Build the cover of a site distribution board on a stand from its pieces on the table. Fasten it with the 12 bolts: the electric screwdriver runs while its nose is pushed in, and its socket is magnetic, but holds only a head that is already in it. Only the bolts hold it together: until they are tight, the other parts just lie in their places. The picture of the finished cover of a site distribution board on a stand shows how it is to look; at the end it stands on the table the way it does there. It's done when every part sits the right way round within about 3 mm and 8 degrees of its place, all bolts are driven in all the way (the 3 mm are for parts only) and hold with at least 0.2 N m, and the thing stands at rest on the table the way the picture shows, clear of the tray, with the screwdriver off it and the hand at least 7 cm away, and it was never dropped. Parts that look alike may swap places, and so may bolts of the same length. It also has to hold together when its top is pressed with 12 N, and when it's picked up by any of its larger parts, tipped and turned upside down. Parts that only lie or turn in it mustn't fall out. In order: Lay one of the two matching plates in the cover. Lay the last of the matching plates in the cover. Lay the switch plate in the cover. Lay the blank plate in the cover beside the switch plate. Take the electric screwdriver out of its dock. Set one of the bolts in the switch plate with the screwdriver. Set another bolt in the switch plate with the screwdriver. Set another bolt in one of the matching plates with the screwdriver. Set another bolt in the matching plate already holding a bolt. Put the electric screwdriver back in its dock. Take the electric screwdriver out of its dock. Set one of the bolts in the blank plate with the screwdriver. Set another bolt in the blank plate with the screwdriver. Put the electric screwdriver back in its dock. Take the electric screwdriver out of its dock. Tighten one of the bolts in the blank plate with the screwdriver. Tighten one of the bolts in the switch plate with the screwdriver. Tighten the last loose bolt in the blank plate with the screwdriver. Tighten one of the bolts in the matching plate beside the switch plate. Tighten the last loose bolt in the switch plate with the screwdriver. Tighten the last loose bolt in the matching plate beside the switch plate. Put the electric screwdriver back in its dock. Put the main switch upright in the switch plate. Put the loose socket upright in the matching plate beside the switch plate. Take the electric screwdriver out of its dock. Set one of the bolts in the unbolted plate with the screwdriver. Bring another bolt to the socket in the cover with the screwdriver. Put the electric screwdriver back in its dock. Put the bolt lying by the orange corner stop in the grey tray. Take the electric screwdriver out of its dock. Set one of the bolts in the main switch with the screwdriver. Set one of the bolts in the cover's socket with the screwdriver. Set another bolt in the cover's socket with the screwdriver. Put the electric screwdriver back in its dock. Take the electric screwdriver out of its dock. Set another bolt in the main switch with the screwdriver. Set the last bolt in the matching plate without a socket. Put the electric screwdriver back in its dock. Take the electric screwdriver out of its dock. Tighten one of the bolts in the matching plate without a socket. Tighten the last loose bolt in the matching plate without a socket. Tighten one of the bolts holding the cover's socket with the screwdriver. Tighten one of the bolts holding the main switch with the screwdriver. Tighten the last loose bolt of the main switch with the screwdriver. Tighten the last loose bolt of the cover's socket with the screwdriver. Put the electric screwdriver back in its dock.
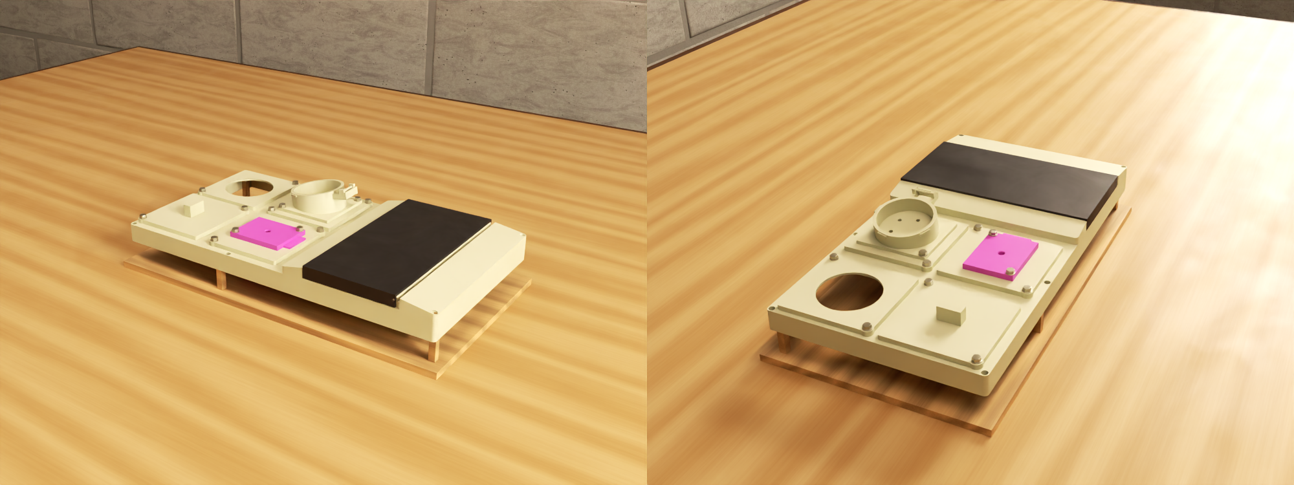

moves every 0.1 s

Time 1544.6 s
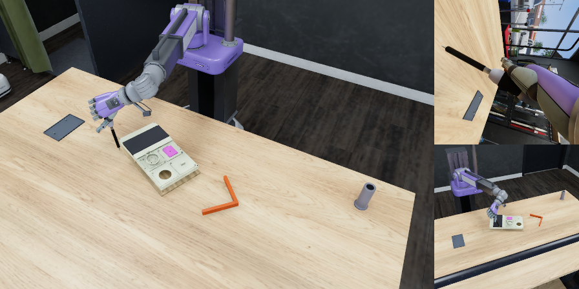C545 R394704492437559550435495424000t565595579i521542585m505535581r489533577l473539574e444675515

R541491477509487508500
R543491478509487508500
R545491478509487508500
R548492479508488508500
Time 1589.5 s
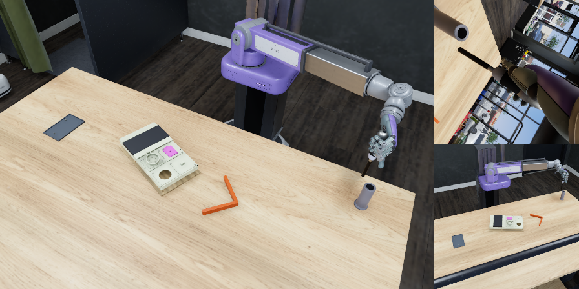C545 R610690433410531471535515407000t565596579i522548590m505539585r489537580l472542575e631669492

B501451501
B501444501
B501438500
B501435500
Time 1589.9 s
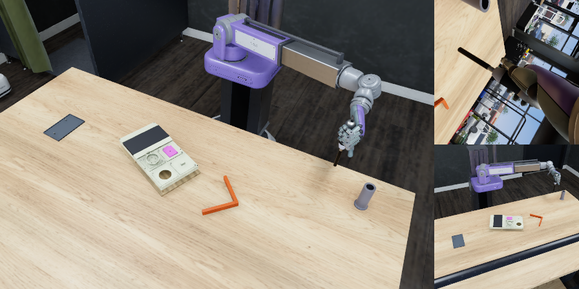C545 R588690445410531471535515408000t565596579i522548590m505539585r489537580l472542575e610669504

B502433500
B502432500
B501434501
B501437501
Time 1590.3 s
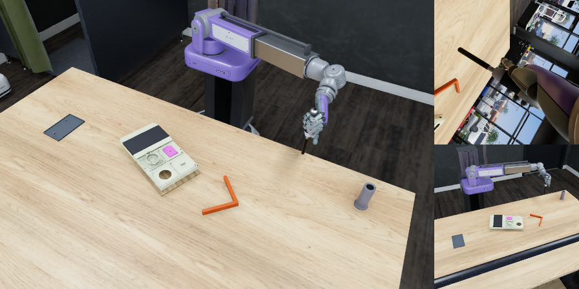C545 R563690459410531470535515408000t565596579i522548590m505539585r489537580l472542575e585669518

B501441500
B501448500
B501455500
B501464500
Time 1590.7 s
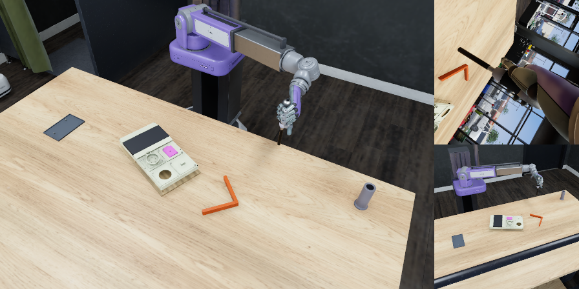C545 R544690470410531470535515408000t565596579i522548590m505539585r489537580l472542575e565670529

B500474500
B500485500
hold
hold
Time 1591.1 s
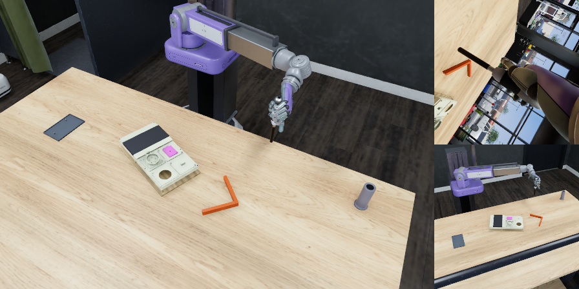C545 R540690472410531470535515408000t565596579i522548590m505539585r489537580l472542575e559670532

hold
hold
hold
hold
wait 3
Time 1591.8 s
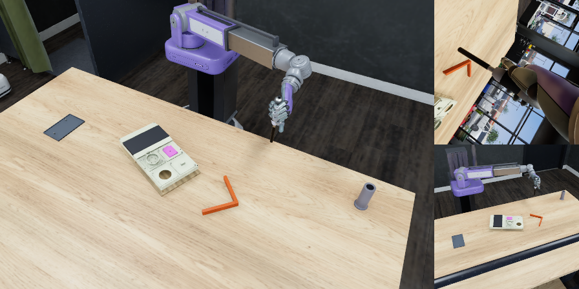C545 R539690472410531470535515408000t565596579i522548590m505539585r489537580l472542575e559670533

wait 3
R499498501
R498497501
R495495500501500499500
R487494499502500499500
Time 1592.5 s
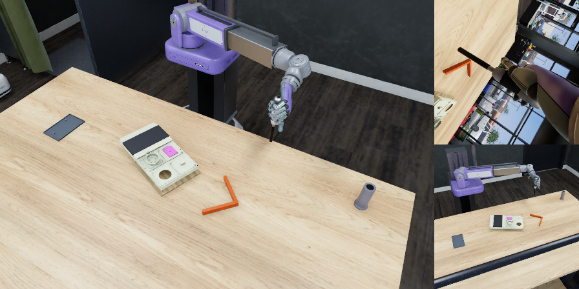C545 R538689472410532471535516408000t565596579i522548590m505539585r489537580l472542575e558669532

R478494497504500499500
R467495494506499499500
R459497492508498499500
R451499491509498499500
